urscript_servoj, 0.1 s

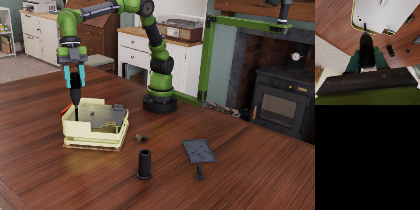R joints -9 26 -20 77 4 89 -109, 497 32 1004, 15 32 -94, -92 39 -1, 37. Camera 1057 870 1362, -70 -59 -40, -66 75 5
servoj([-0.1548, 0.4580, -0.3473, 1.3360, 0.0648, 1.5491, -1.9014])
rq_move(156)

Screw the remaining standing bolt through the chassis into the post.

servoj([-0.1560, 0.4637, -0.3461, 1.3269, 0.0631, 1.5568, -1.8999])
rq_move(182)
